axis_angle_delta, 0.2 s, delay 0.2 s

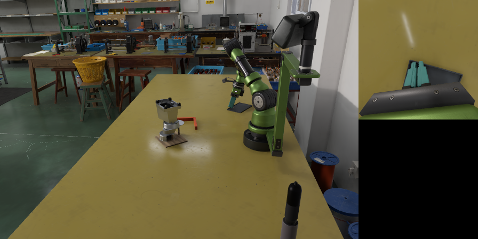R 139 -439 27, 28 -3 -96, -11 -99 0, 6. Camera 173 1244 648, 16 -91 -39, -99 -16 -4

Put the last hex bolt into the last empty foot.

position: 1.0 1.7 2.4; rotation: 0.52 -0.59 0.62 4.1; gripper: 0.0
